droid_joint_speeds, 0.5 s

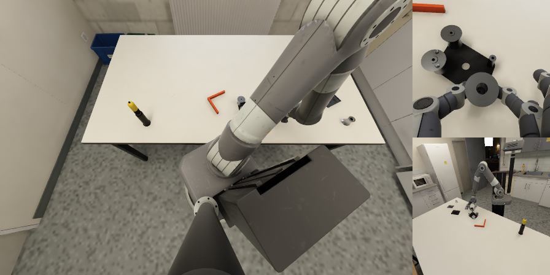R joints 73 26 -21 134 60 57 -79, 213 -403 73, 61 -8 -79, -9 -100 4, 26, tips 0 -26 175, 30 94 176, 0 23 178, -30 95 176. Torso joints 680. Base. Head -30 68. Camera -11 127 764, 32 -19 -93, -50 -87 0

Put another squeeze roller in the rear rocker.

[0.02, 0.06, 0.02, -0.01, 0.06, 0.00, -0.07, 0.93, 0.000, 0.000, 0.000, 0.000, 0.000, 0.000, 0.000, 0.000, 0.000, 0.000, 0.000, 0.000, 0.000, 0.000, 0.000, 0.000, 0.00, 0.00]
